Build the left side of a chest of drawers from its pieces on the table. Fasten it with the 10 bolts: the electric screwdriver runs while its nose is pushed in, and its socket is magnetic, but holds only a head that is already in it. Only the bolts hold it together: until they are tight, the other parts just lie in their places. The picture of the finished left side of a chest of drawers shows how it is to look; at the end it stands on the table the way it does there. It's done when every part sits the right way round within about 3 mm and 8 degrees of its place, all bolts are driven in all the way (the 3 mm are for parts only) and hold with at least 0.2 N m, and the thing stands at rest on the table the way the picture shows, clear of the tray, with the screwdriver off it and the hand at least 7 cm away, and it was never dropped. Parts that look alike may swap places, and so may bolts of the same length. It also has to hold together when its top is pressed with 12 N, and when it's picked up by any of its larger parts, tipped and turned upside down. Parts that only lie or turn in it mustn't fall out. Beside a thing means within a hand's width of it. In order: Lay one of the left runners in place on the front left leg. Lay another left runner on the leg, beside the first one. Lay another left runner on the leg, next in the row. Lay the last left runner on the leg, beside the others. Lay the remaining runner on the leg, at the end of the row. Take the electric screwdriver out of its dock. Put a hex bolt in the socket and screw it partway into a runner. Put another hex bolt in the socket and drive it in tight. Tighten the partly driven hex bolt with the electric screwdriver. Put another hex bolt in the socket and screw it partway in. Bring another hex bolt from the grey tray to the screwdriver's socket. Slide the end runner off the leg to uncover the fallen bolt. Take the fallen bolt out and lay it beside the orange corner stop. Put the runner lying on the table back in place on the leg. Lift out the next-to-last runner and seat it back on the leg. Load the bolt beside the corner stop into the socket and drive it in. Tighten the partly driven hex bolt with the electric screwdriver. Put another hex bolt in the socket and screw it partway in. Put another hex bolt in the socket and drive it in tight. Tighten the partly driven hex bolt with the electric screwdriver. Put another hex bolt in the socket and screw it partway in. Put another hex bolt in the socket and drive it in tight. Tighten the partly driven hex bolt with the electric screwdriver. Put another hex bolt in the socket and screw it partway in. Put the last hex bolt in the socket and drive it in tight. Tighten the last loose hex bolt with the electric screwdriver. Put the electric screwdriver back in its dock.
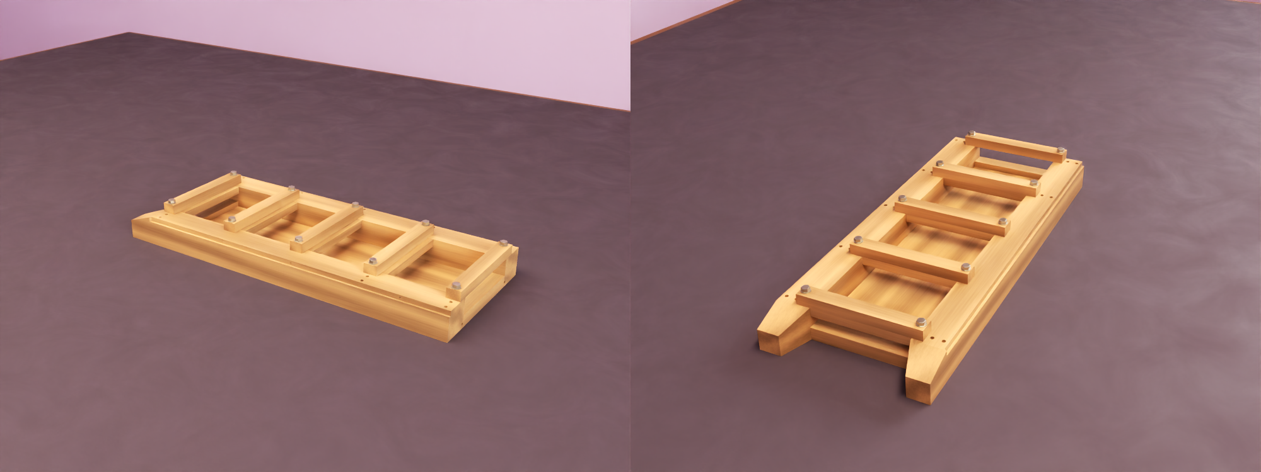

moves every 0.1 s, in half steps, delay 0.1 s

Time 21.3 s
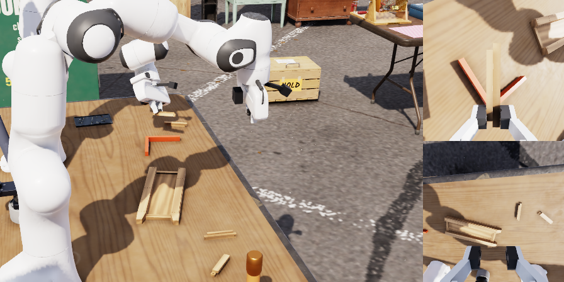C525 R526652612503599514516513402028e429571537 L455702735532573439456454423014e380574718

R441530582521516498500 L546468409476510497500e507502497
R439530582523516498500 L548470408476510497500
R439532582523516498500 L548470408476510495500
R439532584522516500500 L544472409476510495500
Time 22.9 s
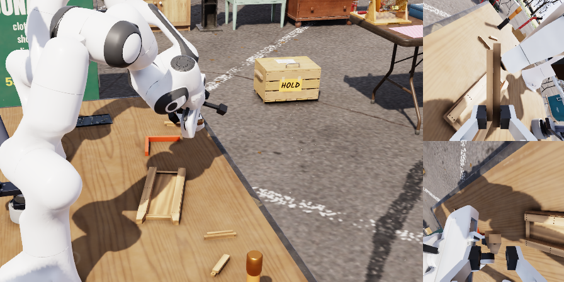C525 R490680668513583554484555418028e435582559 L481686674520532407441429463014e393579717

R501512506 L500500502
R502506502
R500502500
hold
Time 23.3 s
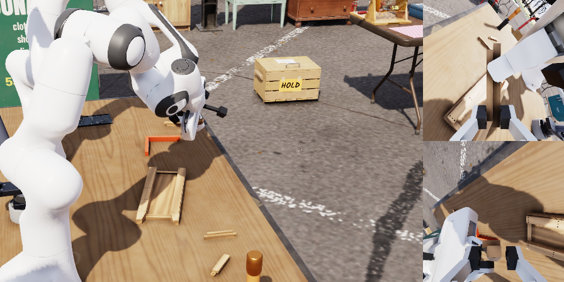C525 R490682669513583554484555418028e436583560 L481686674520532407440429463014e393579717

hold
R500500500500500500472
hold
hold
hold
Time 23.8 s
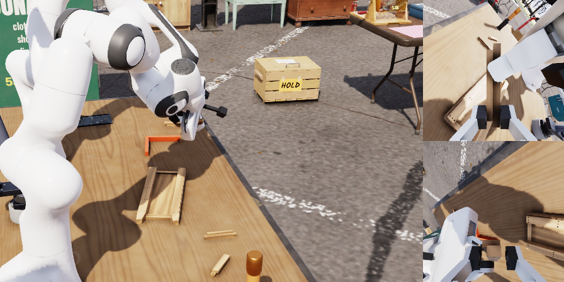C525 R490682669513583554484555418016e436583560 L481686674520532407440429463014e393579717

hold
hold
hold
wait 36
L500498500502498500514
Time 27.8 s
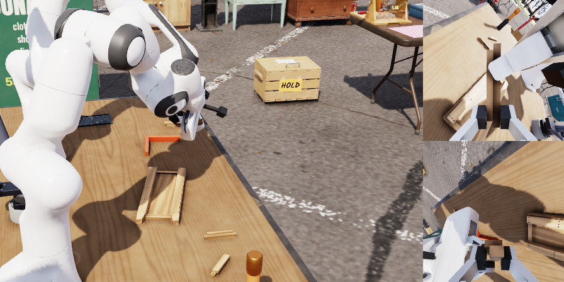C525 R490682669513583554484556419016e436583560 L481686674520531407441429463014e393579717

hold
R500500498500500500500 L502500500500500500500
L499500504
R502498500 L498498508
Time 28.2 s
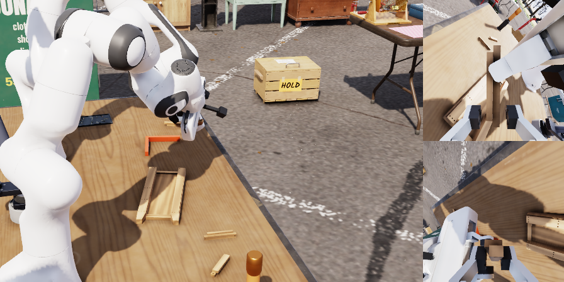C525 R490682669513583554484556419016e436583559 L481686674521531407441428463028e393579717

L497492518
L495490527500500498500
R497504493 L495490538504504491500
R493510484495498503500 L492494539509506483500
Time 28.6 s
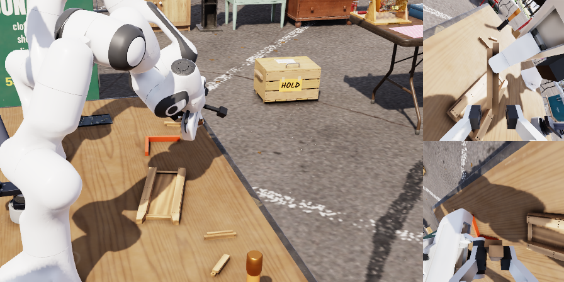C525 R490682668513583554484556419016e436583559 L480684679521532408438431462028e391578717

R488518467490496508500 L494498540514510472500
R481526450487492514500 L495502536518516461500
R475536430484490519500 L495508536521520455500
R471540417479488522500 L498512532524522452500
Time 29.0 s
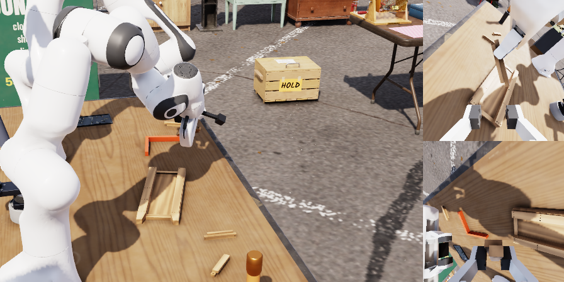C525 R486688658503588547484547413016e436580555 L479684688520538410419455463028e389577717

R470546411477488524500 L498514530524524450500
R469548408479486526500 L498512530524526450500
R466550410478486528500 L498512530524528452500e494500509
R468548410478486528500 L498512530523528454500
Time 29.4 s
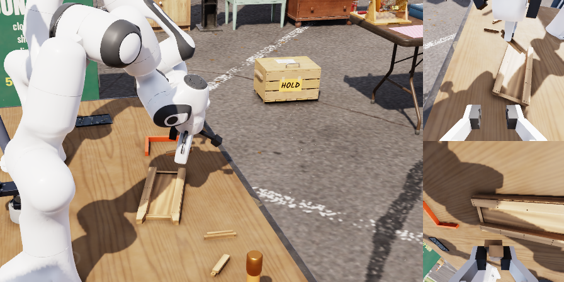C525 R479698639483593533486530406016e436578550 L479687694519547414403496476028e388577718

R471548409479486526500 L498514532523528454500
R473546407481488527500 L500512533525530454500
R471548409480488529500 L500512533525532454500
R471550409480486529500 L498512530523534454500
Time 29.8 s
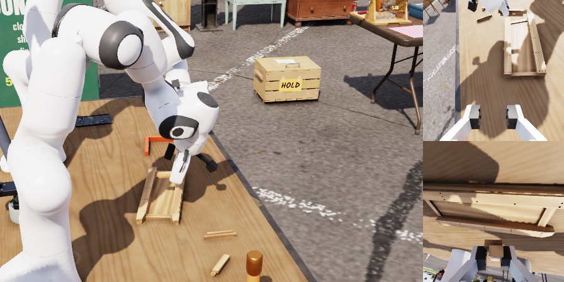C525 R473708620462591517491514401016e439578547 L478689701518556419406533502028e387577719

R472550415483488525500 L498514532523534456500
R473546430486490522500 L496514532522534457500
R477542449489492516500 L496512532522536457500
R486538467492494511500 L496512532522538459500
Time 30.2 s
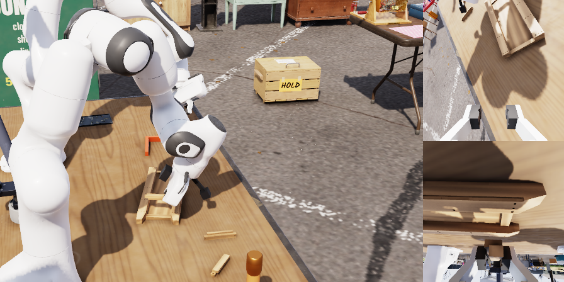C525 R467718605447585504497503400016e445581547 L478692708516563424427559533028e387578720

R493530482 L496512532522538459500
R497518493 L496514532522538459500
R500508500500500500500 L496514532522540461500
L496514532522542461500
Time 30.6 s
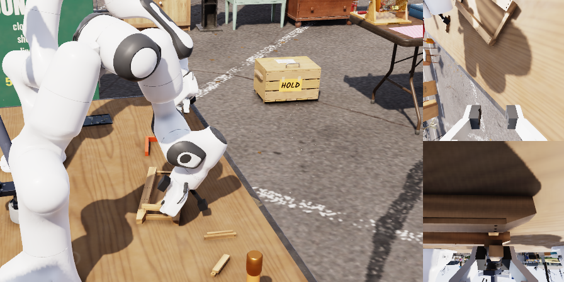C525 R467722602445584502498501400016e448584548 L477695715515570431462569562028e387578721

L497512534521542463500
L496510532521542463500
L496510532521544465500
L496510532521546467500e495504513
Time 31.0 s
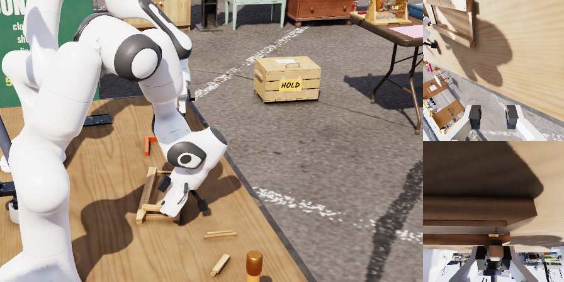C525 R467722602445584502498501400016e448584548 L476698722514577438504562578028e386578723

L496510532521546467500
L496510532519546467500
L496512530518548469500
L496512532520548471500
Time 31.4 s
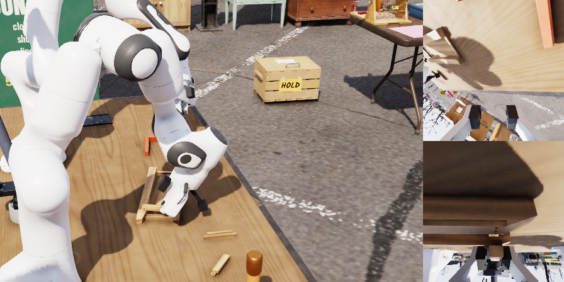C525 R467722602445584502498501400016e448584548 L475700729512583445547544577028e386579726

L496510534520550471500
L494510533519550473500
L494512531519550475500
L494512529519552475500
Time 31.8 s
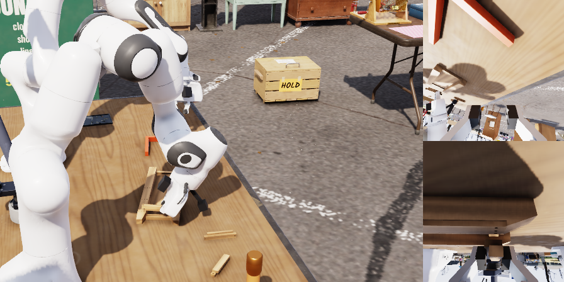C525 R467722602445584502498501400016e448584548 L474702736510588454580520556028e385580728

L494512531519552477500
L494512533519552477500
L496512534516554479500
L496512534516554481500
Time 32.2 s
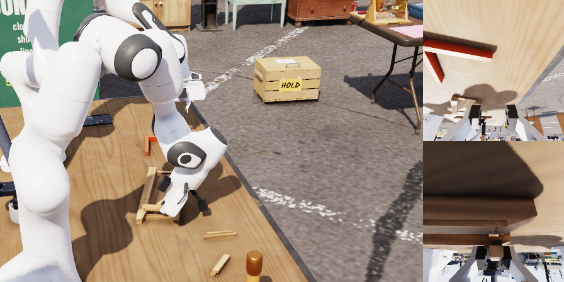C525 R467722602445584502498501400016e448584548 L473705743509592462598499520028e385581730

L494512533518554481500
L494512531518554483500
L496512532517556485500
L496512532517556485500
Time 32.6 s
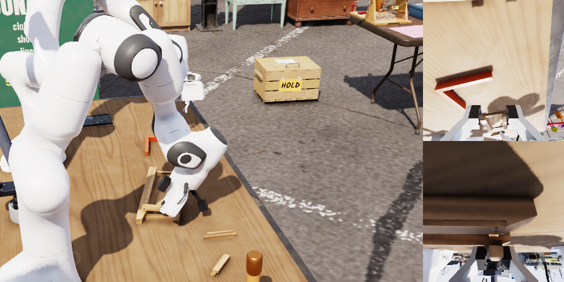C525 R467722602445584502498501400016e448584548 L472707750506596471596486477028e385583733

L496512534515556487500
L496512534514556489500
L496512534516556489500
L496512532516558491500
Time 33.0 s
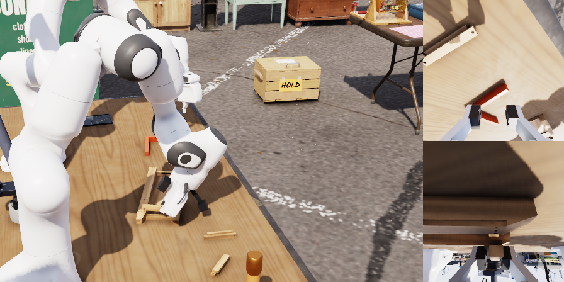C525 R467722602445584502498501400016e448584548 L471710758505598480575483436028e384585737

L494512531516558493500
L494512533514558492500
L496512534513558494500
L496510532513558496500
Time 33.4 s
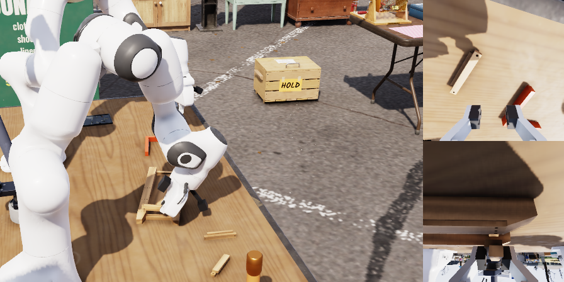C525 R467722602445584502498501400016e448584548 L470713765503599489539489408028e384587740

L498510530513556498500
L497514528513552498500
L496518522510544500500
L497518518508532500500
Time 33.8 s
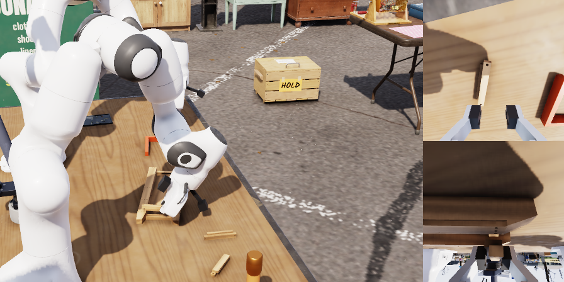C525 R467722602445584502498501400016e448584548 L469715770501600498500498400028e384589743

L498518512506520501500
L499516504502510500500
L500508500
hold
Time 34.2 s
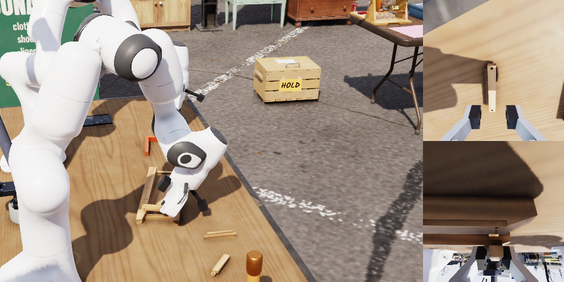C525 R467722602445584502498501400016e448584548 L469719772501600500489500401028e385591745

L500500500
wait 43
R498504502502502500500 L498502502
R498510502504504499500 L495506505
R500510502 L493512505
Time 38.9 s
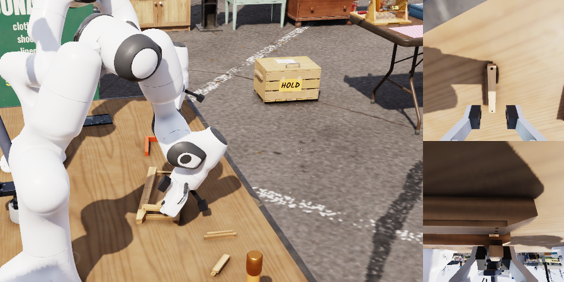C525 R466723602445584503497502400016e448584548 L469719772501600500490500401028e385592745

R502506500 L493518505
R502502500 L493520503502500500500
R502502498 L495522505
R504502501501500496500 L497522504
